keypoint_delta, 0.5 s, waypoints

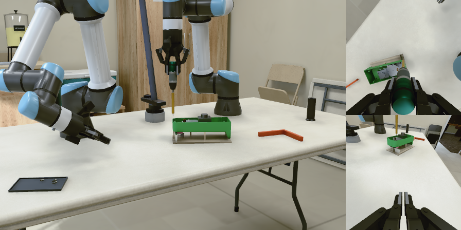R -242 368 1292, 70 53 47, 60 -10 -79, 4. L -1 150 1530, 0 100 0, -97 0 24, 33. Camera 452, 0 21 98, 100 0 0

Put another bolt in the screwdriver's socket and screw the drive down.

R484477414406582466420584467 L586505574509500499491500504
